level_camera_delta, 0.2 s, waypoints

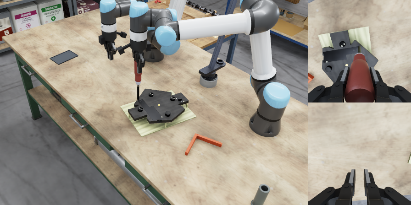R -196 873 1423, 0 100 0, 54 0 -84, 15. L -41 798 1210, 0 100 0, -34 0 94, 36. Camera 1063, 3 64 77, 100 -4 0

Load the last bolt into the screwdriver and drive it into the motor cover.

R500500500 L500501500500500500464
